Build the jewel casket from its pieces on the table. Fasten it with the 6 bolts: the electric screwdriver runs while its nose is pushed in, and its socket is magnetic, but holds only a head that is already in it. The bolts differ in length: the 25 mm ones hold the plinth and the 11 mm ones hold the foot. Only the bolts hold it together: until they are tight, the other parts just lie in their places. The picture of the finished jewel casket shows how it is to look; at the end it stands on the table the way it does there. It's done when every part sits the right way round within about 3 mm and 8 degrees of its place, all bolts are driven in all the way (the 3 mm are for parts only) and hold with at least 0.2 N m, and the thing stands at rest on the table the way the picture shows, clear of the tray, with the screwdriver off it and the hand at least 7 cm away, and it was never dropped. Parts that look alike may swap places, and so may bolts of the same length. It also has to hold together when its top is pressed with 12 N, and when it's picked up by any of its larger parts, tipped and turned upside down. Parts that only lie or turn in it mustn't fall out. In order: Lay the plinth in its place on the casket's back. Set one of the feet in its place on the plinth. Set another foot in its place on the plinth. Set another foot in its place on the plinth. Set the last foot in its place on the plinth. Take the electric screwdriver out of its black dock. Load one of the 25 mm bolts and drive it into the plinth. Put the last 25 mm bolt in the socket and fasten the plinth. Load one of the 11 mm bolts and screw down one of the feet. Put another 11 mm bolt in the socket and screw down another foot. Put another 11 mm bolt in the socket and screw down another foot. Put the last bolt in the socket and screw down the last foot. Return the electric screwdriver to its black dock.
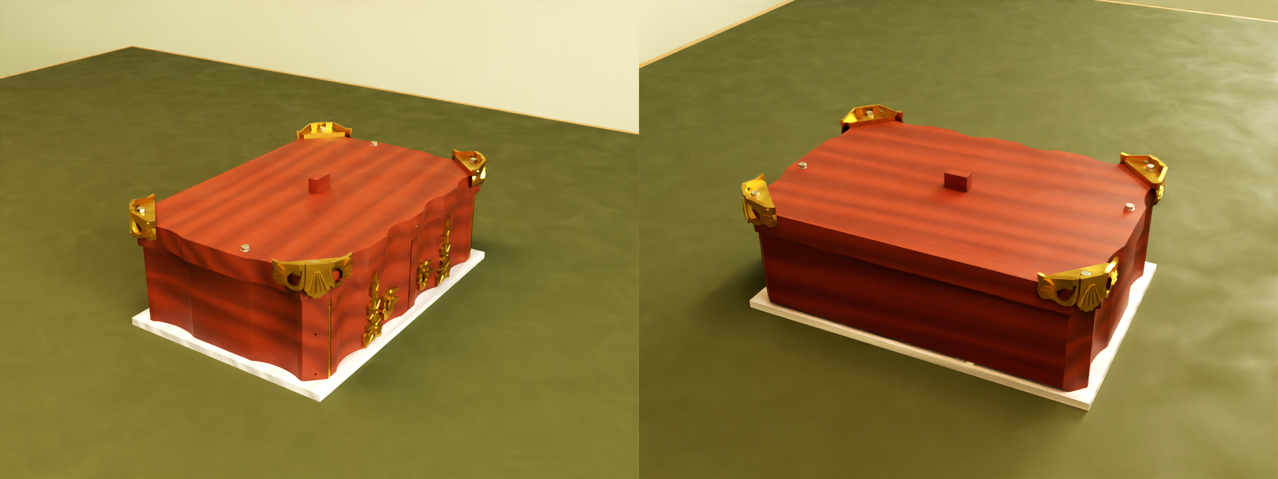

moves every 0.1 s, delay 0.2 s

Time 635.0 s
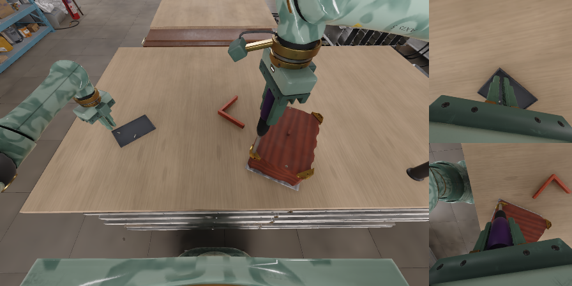C556 R530569315500600499485501599034e600522296 L402625353500600500540500592008e392571281 E500556

hold
hold
hold
hold
R500503500
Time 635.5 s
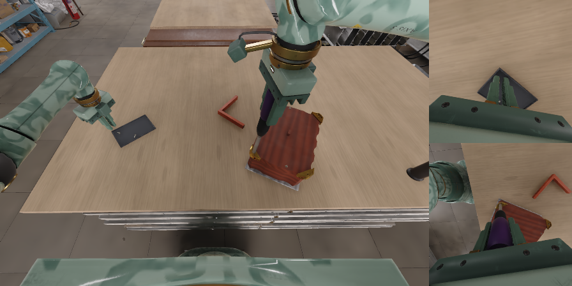C556 R530569315500600499486501599034e599522296 L402625353500600500540500592008e391571281 E500556

hold
hold
hold
R501503500
hold
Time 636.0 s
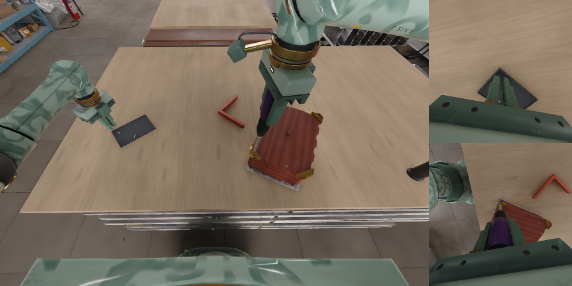C556 R530569315500600499486501599034e599522296 L402625353500600500540500592008e392571281 E500556

hold
R500503499
hold
hold
R500503500
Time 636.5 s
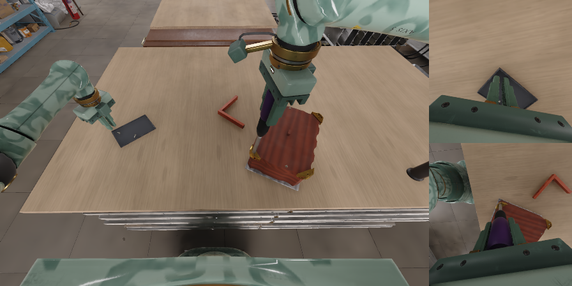C556 R530569315500600499486501599034e600523296 L402625353500600500540500592008e392571281 E500556

hold
hold
hold
hold
hold
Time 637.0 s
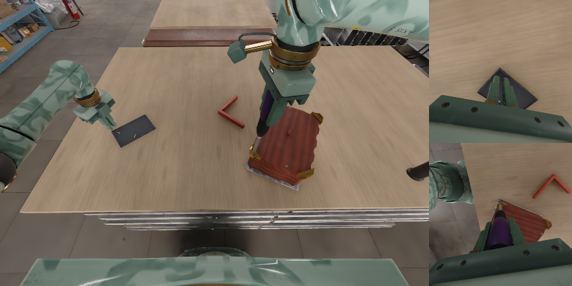C556 R530569315500600499486501599034e599523296 L402625353500600500540500592008e392571281 E500556

R501503500
hold
hold
R500503499
hold
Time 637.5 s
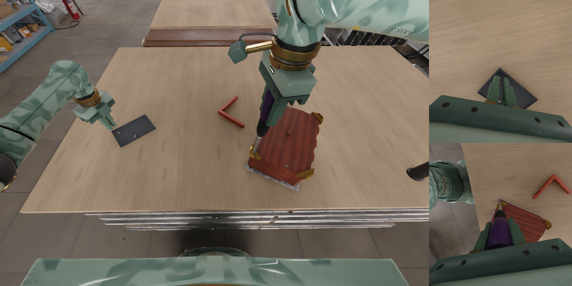C556 R530569315500600499485501599034e600523296 L402625353500600500540500592008e391570281 E500556

R500503500
hold
hold
Re500465491
Le500499500
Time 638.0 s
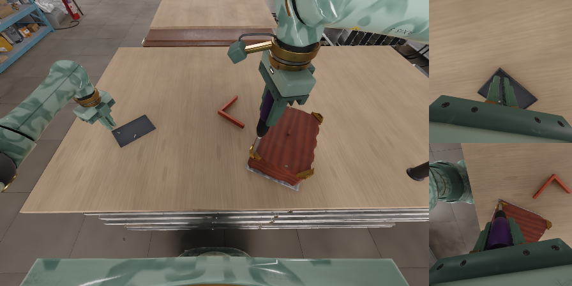C556 R530569315500600499485501599034e600523296 L402625353500600500540500592008e392570281 E500556

Re500490497
Le498504500
hold
hold
hold
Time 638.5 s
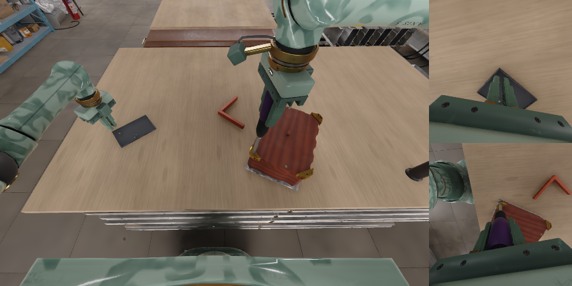C556 R530570315499600499485501599034e599514294 L402625353500600499540501592008e392570281 E500556

hold
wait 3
R501502500
R501500500
R501498500
R501497500
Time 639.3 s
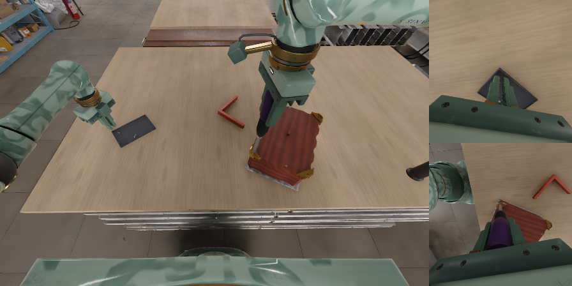C556 R530570315499600499485501599034e599514294 L402625353500600500540500592008e392571281 E500556

R501497500
R501496499
R500494499
R500493499
R500493499
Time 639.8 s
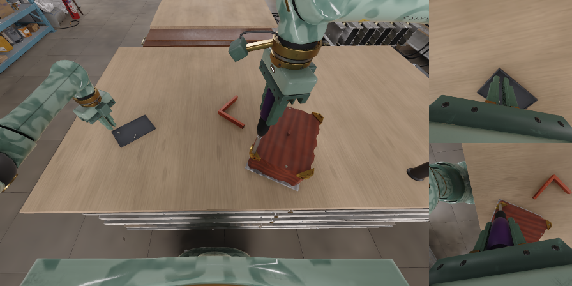C556 R530569315499600499485501599034e600514294 L402625353500600499540500592008e392571281 E500556

R500493500
R499490500
R499487499
R499485499
R500485499
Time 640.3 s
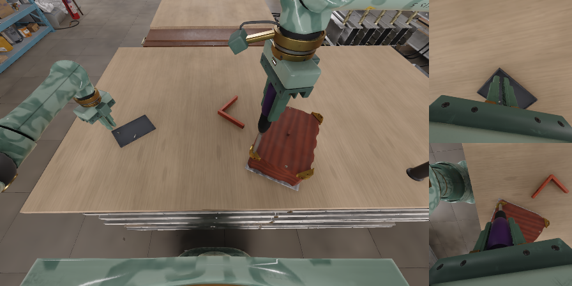C556 R530564315500600499486501599034e599510293 L401625353500600499540500592008e392571281 E500556

R501488499
R501492499
hold
hold
hold
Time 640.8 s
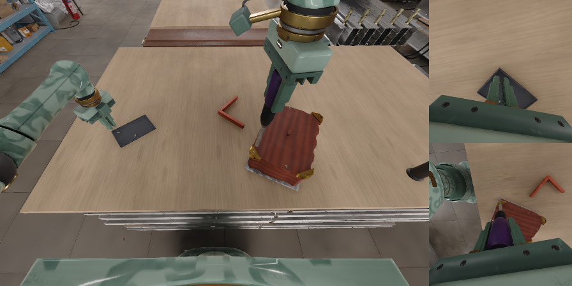C556 R530559315500600499486501599034e599507292 L401625353500600500540500592008e392571281 E500556

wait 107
L501500499
L502502498
L503503498500499500500
L504503498
L505503497500499500500
L504503497500499500500
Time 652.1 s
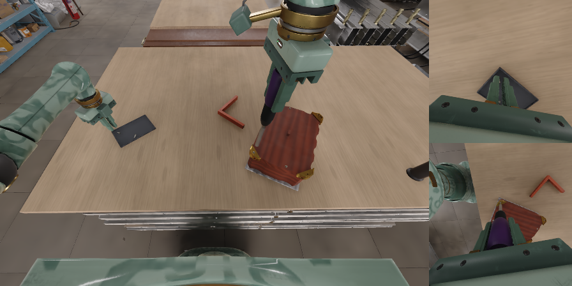C556 R530559315500600499486501599034e598507292 L402626352500600500539500592008e392571281 E500556

L503503498500499500503
L504503498500499500500
L504503498500499500500
L503503498500499500500
L503503498500499500500
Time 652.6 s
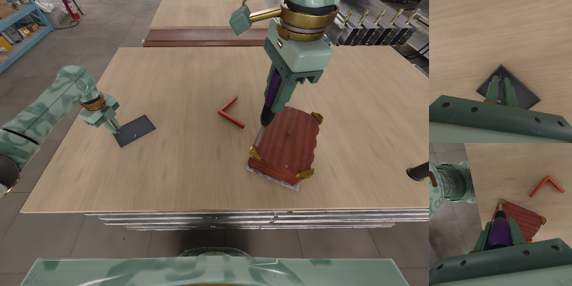C556 R530559315500600499486501599034e598507292 L405628351500600499537500593011e392573280 E500556

L504503498501499500500
L504503498501498500504
L503503498
L502504499500500500497
L500504500
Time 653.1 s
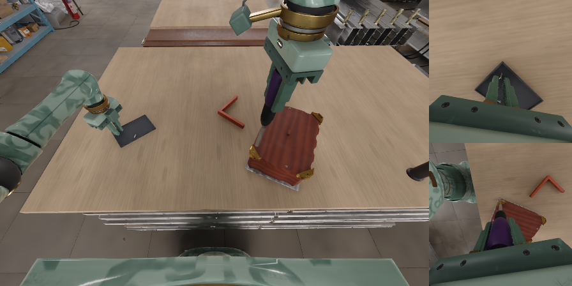C556 R530559315500600499486501599034e598507292 L407630350500600500534500594015e392574279 E500556

L500503499
L500502499
L499501499
L499501500
L500501500
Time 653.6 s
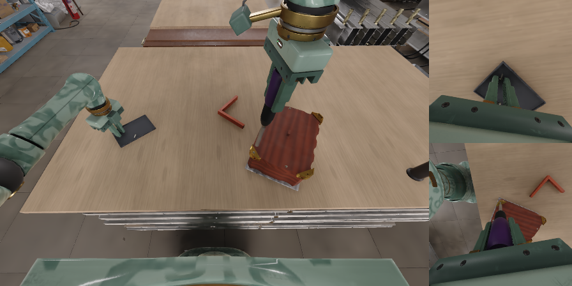C556 R530559315500600499486501599034e598507292 L407632350500600500535500594012e393574279 E500556

L501501499
hold
L500499500
hold
L500500499
hold
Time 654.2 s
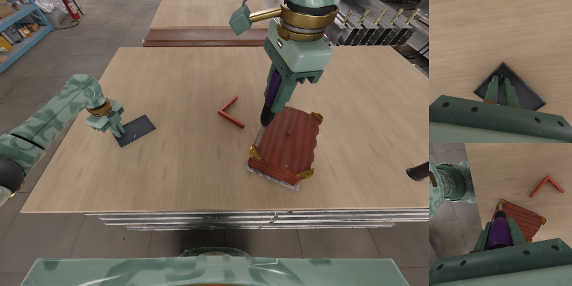C556 R530559315500600499486501599034e599507292 L407633350500600500535500594012e393575279 E500556

hold
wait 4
L500499499500500500497
L501499499
L501500500500500500497
hold
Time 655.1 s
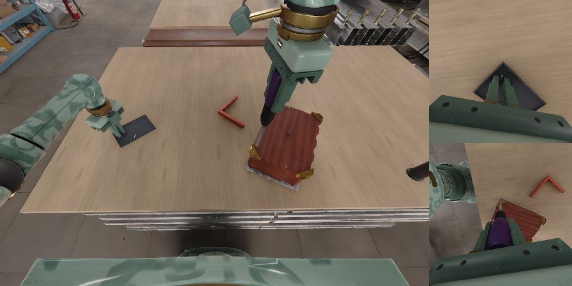C556 R530559315500600499486501599034e598507292 L407633350500600500535500594007e393575279 E500556

hold
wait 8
L500499499
L503499498
L507499496
L510499495
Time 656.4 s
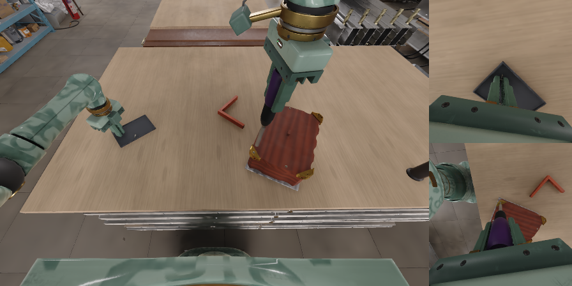C556 R530559315500600499486501599034e598507292 L407633350500600500535500594006e393575279 E500556

L510500496
L508500497
L504499498500500500505
hold
hold
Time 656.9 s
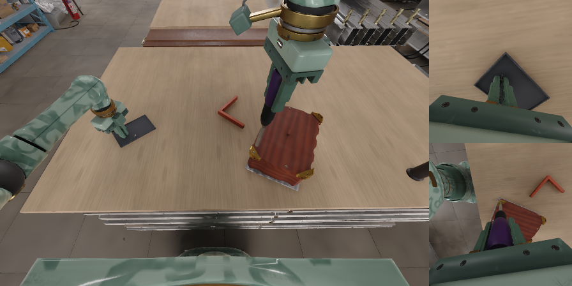C556 R530559315500600499486501599034e598507292 L412633349500600500535500594006e393575278 E500556

hold
hold
L497500501
L493500503
L490500504
L489501504
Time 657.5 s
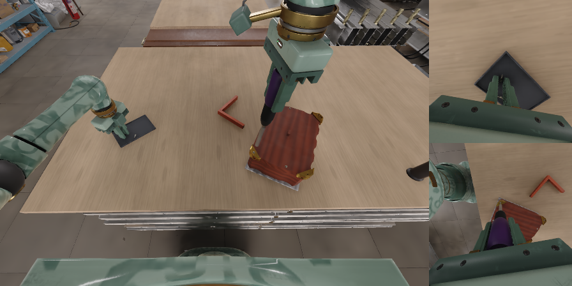C556 R530559315500600499486501599034e598507292 L411633349500600500535500594011e393575278 E500556

L492501503
hold
hold
L499500500
hold
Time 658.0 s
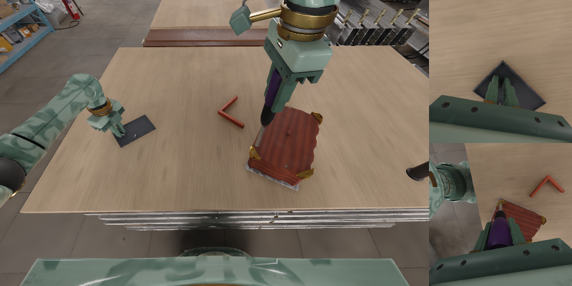C556 R530559315500600499486501599034e598507292 L407633351500600500535500594011e393575280 E500556

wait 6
L500500500500500500497
L500500500500500500497
hold
hold
hold
hold
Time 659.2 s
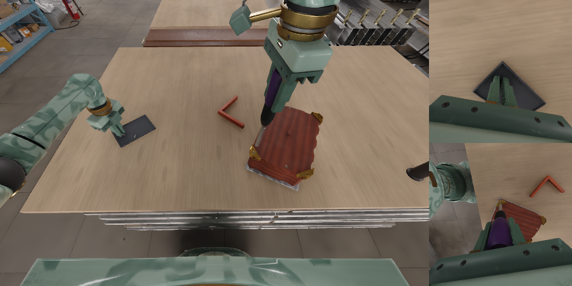C556 R530559315500600499486501599034e598507292 L407633351500600500535500594007e393575280 E500556

L500500499500500500503
L502499499500500500503
L503499499500500500503
L502499499
L501499498
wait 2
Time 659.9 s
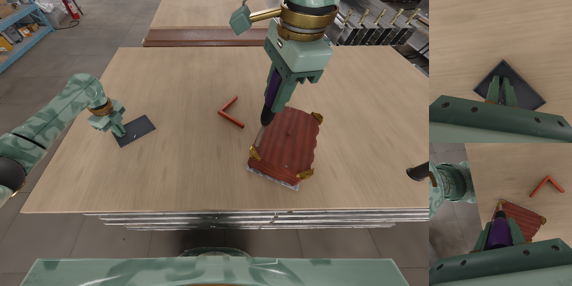C556 R530559315500600499486501599034e598507292 L408633350500600500535500594009e393575279 E500556

L500500499500500500497
hold
L500500500500500500497
hold
hold
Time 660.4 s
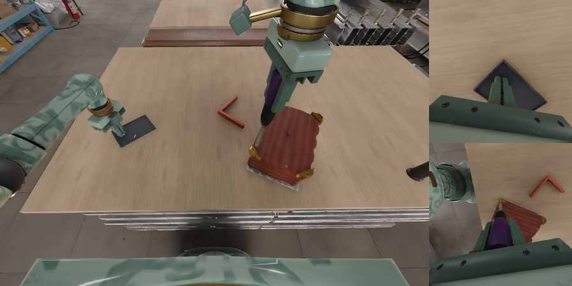C556 R530559315500600499486501599034e598507292 L408633350500600500535500594002e393575279 E500556

L501499499500500500504
hold
hold
hold
hold
hold
L500500500
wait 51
L500493500501502500500
L501481500502505499500
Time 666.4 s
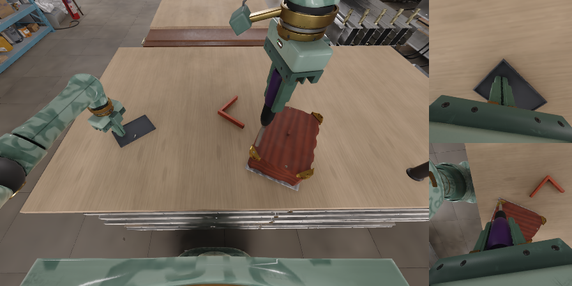C556 R530559315500600499486501599034e598507292 L408633350500600499535501594002e393575279 E500556

L504474500504514498500
L510474500507526498500
L514477499510534498500
L518479498511536498500
L519480497511536500500
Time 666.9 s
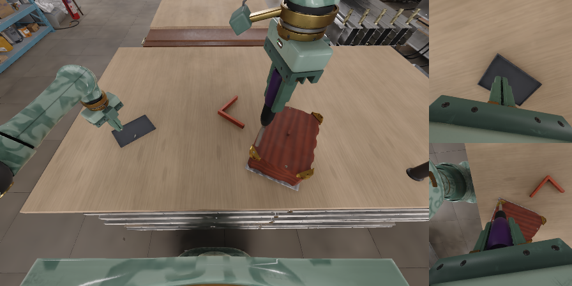C556 R530559315500600499486501599034e598507292 L412622350503600508561492579002e388572276 E500556

L518479496512536501500
L519480495513536502500
L520482495514535504500e496505490
L523487495514535505500
L526492496515534506500
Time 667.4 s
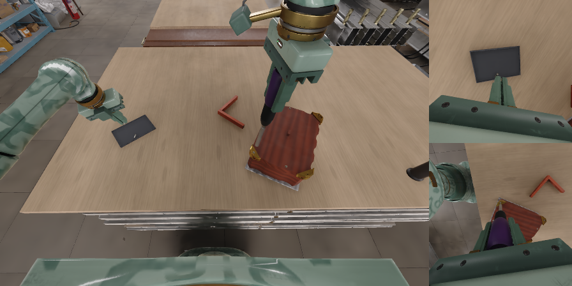C556 R530559315500600499486501599034e599507292 L422611349513596526597482518002e384573270 E500556

L527495497516533507500
L528497497516533508500
L528498496517532510500
L528499495518532511500
L528498494519531511500
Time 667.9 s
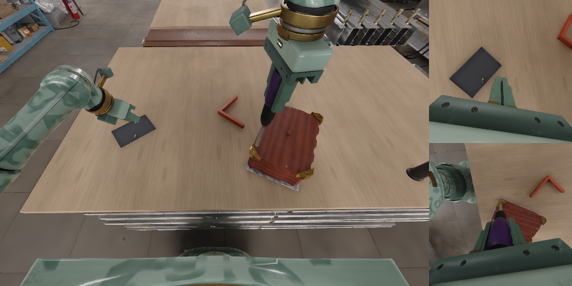C556 R530559315500600499486501599034e598507292 L437607347522588542588500452002e385578266 E500556

L527497494519530513500e505512491
L526497494520529514500
L526497495520528515500
L526498495521527516500
L527498495522526517500
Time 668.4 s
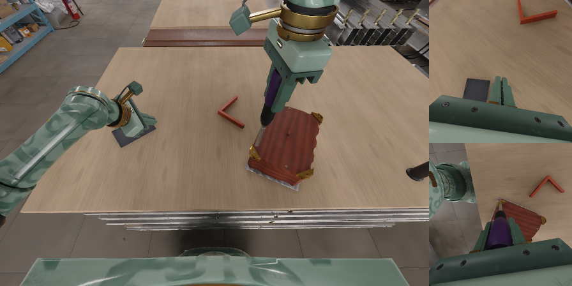C556 R530559315500600499486501599034e598507292 L452606344531576557543542420002e387584262 E500556

L528498494522526518500
L528498494522524518500
L528498494524523519500
L527498494524522520500
L527497493524520521500
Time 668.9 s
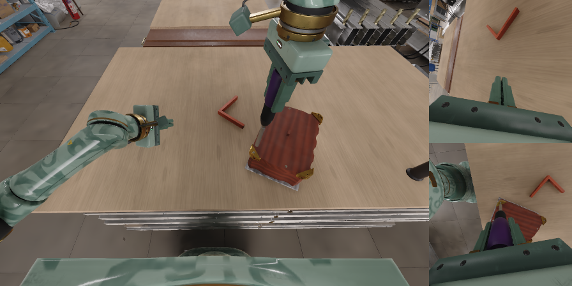C556 R530559315500600499486501599034e598507292 L466606342538563568490576435002e389587261 E500556

L527497493524519521500
R495498504500503500500 L527498493525518522500
R485496512500509500500 L527498494525517523500
R477495520500516500500 L527498495526515523500
R473494526501520500500 L526500495526513523500
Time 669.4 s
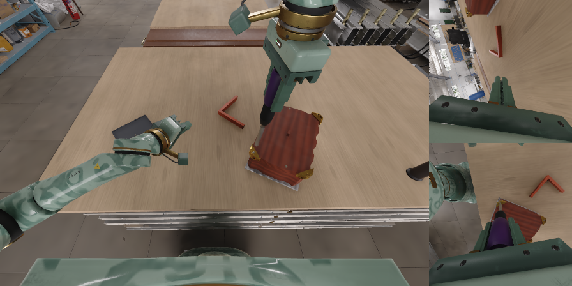C556 R528559317500600499489501599034e595506294 L483604338544543578437577493002e394590263 E500556

R471492530501522500500 L526502495526512524500
R469491532501524500500 L528501495526511525500
R470492532501523500500 L526501499526509525500
R473495530502522500500 L522500505526508524500
R480500522502517501500 L517499510520506518500
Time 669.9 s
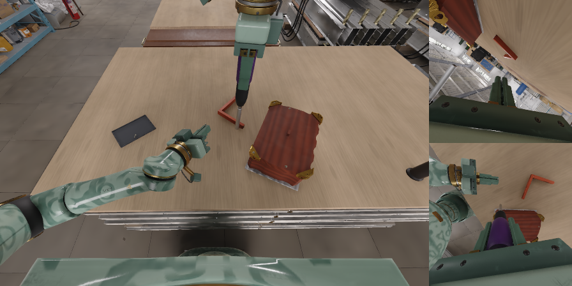C556 R515556331500600498525502597034e579502298 L496605336548526584415537537002e401593266 E500556

R489506512501510501500 L512500511510503510500
R497508505501505500500 L507501509503501503500
R499506501501503500500 L504500507501500501500
R499503499 L502499504
R500501499 L501500502
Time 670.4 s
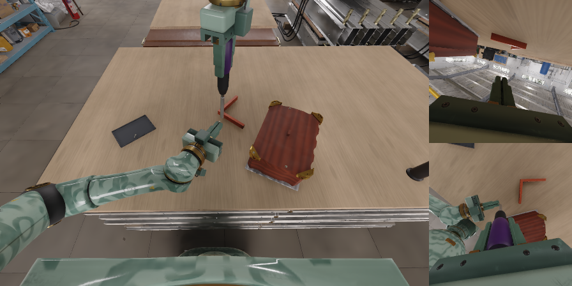C556 R506558341500600500549500587034e566503301 L505605341550514586414500550002e408593273 E500556

R500500499 L501500501
hold
hold
hold
hold
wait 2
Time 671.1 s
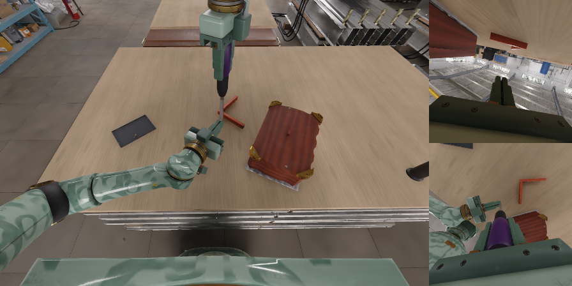C556 R505559341500600500550500586034e566504301 L506606342550514586413499550002e409593274 E500556

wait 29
R500499500
R499501501500501500500
R498503501
R499503501 L500499500
R500502500500500501500
R500501499
R500500499
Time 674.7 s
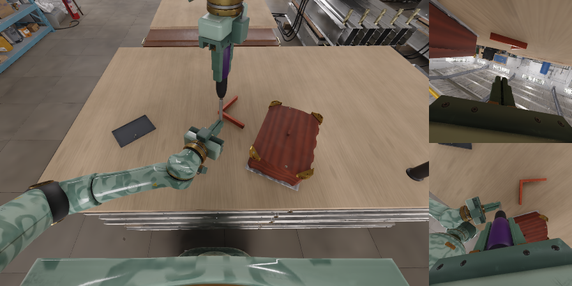C556 R505561342499600500551500586034e566505302 L506606342550514586413499550002e409593274 E500556

R500500499 L500499499
R500501499
R501502499
R501503499
R501503499
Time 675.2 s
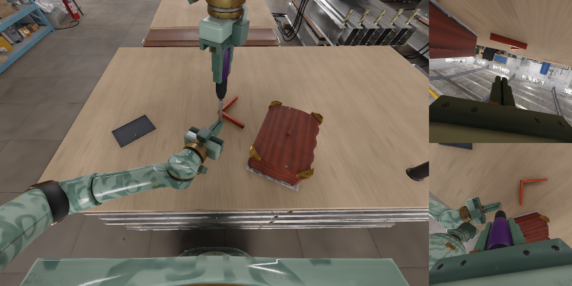C556 R505562341499600500551501586034e566506302 L506606342549515586413499550002e409593274 E500556

R500504499
R500504499
R500505499
hold
L500496500501500499500
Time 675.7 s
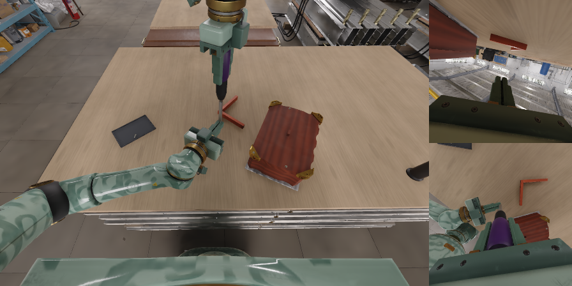C556 R505563342499600500551500586034e566506302 L506606342550515586414499550002e409593274 E500556

hold
hold
L500498500504500498500
L501498500507500496500
L501498500509500495504
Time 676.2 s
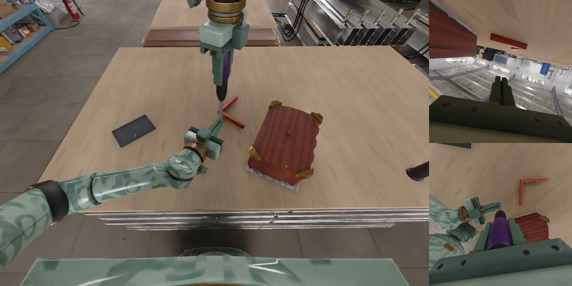C556 R505563342499600501551500586034e566506302 L506606343550512586414500550003e409593273 E500556

L501498499509500495500
hold
L501498499502500499500
R499500499 L501498500501500500504
R499498499
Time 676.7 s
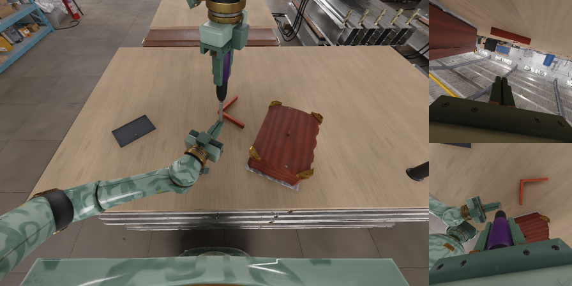C556 R505563342499600500551500586034e566507302 L506606343550501586414500550002e411596270 E500556

R499498498 L500498499
R499498498 L500498499
hold
hold
hold
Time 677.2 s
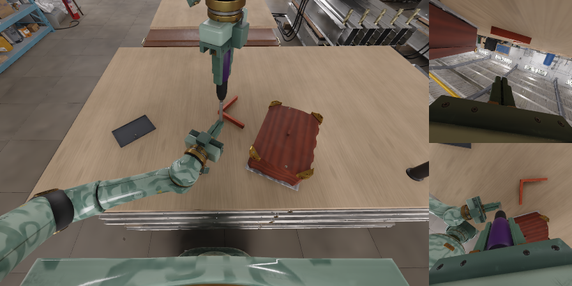C556 R505563341500600500551500586034e566506302 L506605343550500586414499550002e411596270 E500556

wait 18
L500500499500500500518
hold
hold
L500499500
hold
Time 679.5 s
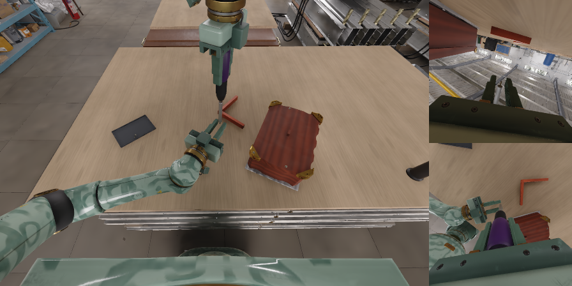C556 R505563341499600500551501586034e566506302 L506606343550500586414499550020e411596270 E500556

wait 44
L500500498500500500494
R508491500500505500500 L496503491
R519482502500512500500 L489506482499500500500
R529477502500518500500 L477509481490499500500
R535477503500522500500 L467511488479498501500
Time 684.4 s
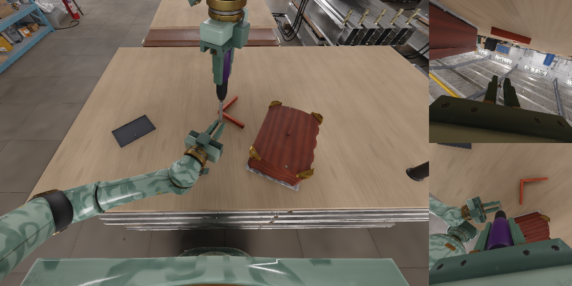C556 R508561341499600500556501583034e569504301 L505607340550501586414499550014e408597267 E500556

R540483505500525499500 L460510497474497503500
R545490505500526499500 L456508505473497503503e464465511
R548494506500525500500 L454507507472496503500
R548497506499525500500 L455507507472495504500
R548499506499525500500 L455507506473494505495
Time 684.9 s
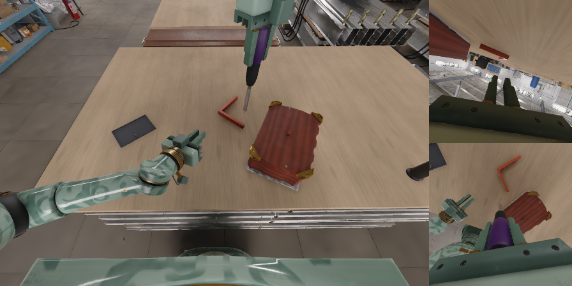C556 R529552344500600501586500550034e584497294 L484612337546537581411516543017e389582268 E500556

R548500505500525500500 L455506506473492505500
R549500506501525500500e527505489 L452506506473491506500
R549500507500525499500 L449506505473491506500
R549498507500524499500e522510492 L449506505474490507500
R548496507500524500500 L450504505474490508500
